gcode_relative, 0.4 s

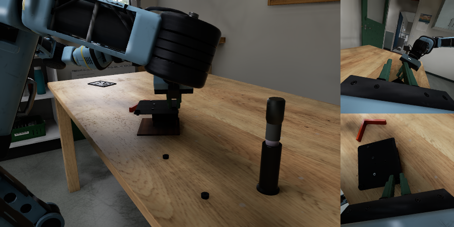R 479 -106 104, 28 49 -82, 87 -50 0, 15. L 489 31 240, 28 -96 0, -96 -28 0, 30. Base. Camera 50 -855 356, 46 83 -31, 87 -49 -2

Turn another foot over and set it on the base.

T1 G91 G1 X-0.7 Y0.2 Z-1.6 A0.0 B0.0 C0.0 S0.3
T2 G91 G1 X0.0 Y0.0 Z0.0 A0.0 B0.0 C0.0 S29.4
